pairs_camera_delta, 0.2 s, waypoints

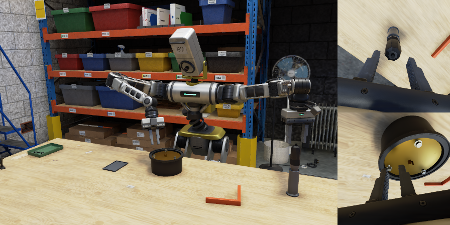R -68 148 1447, 14 96 -25, 98 -9 20, 19. L 493 105 1124, 3 97 23, -100 5 -8, 50. Base. Camera 602, -3 -97 -23

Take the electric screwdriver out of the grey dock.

R: position x=-37 y=-13 z=+28 rotation rx=+6.9 ry=-0.6 rz=+1.6 | L: position x=+0 y=-1 z=+0
